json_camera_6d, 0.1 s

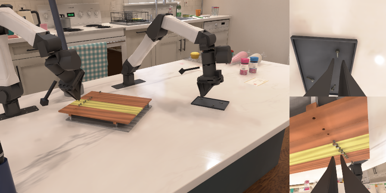R -277 6 1008, 37 50 79, -85 -16 50, 10. L 267 -10 1137, 15 95 26, 63 -30 72, 12. Camera 1209, -3 -93 -37
{"right": {"position": [-0.277, 0.006, 1.008], "rotation": [-0.378, 0.852, -0.363, -0.850, -0.163, 0.501], "gripper": 0.010}, "left": {"position": [0.267, -0.010, 1.137], "rotation": [-0.762, -0.059, 0.645, 0.630, -0.299, 0.716], "gripper": 0.012}}

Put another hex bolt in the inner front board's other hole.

{"right": {"position": [-0.277, 0.006, 1.009], "rotation": [-0.378, 0.852, -0.362, -0.849, -0.164, 0.502], "gripper": 0.010}, "left": {"position": [0.266, -0.009, 1.137], "rotation": [-0.770, -0.054, 0.635, 0.619, -0.300, 0.725], "gripper": 0.012}}
